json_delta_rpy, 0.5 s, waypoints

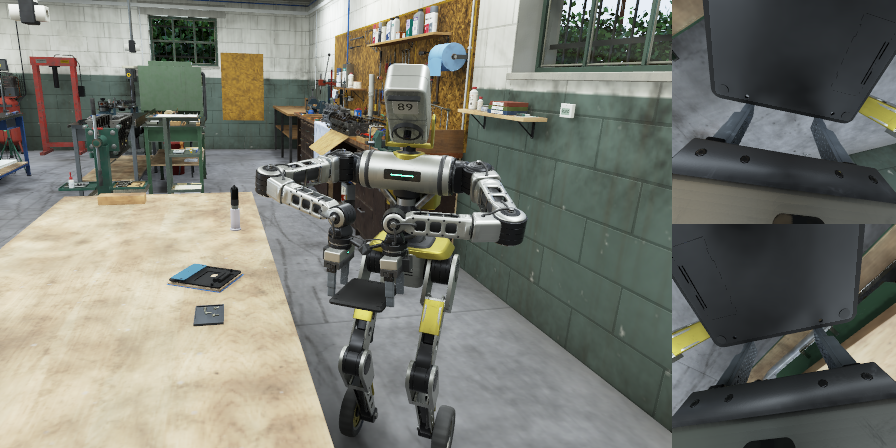R 400 -90 830, -2 -4 -100, 100 -1 -2, 80. L 402 78 833, -1 7 -100, -100 1 1, 80. Base. Camera 1639 405 1395, -89 -36 -28, -38 92 2

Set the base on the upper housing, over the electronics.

{"right": {"position": {"x": -1.6, "y": 11.1, "z": 2.5}, "rotation": {"roll": 3.0, "pitch": -0.5, "yaw": -0.1}}, "left": {"position": {"x": -1.2, "y": -16.7, "z": 2.5}, "rotation": {"roll": -3.2, "pitch": -0.3, "yaw": -0.2}}, "base": {"forward": 10.2, "left": -0.1, "turn_left": -2.8}}
